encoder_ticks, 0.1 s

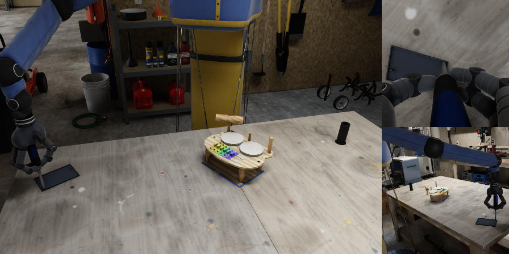R joints 66 36 -83 51 -69 -11 121, 927 -442 106, 5 1 -100, 94 -34 4, 13, tips 0 -21 157, 15 15 159, -15 15 159. Torso joints 947. Base. Camera 1640 344 793, -83 -24 -50, -28 96 0
2801,2453,1103,2625,1261,1928,3430,13,0,-21,157,15,15,159,-15,15,159,947,0,0,2048

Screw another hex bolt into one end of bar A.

2801,2454,1107,2628,1258,1926,3442,1,0,-5,148,15,2,153,-15,1,152,948,0,0,2048
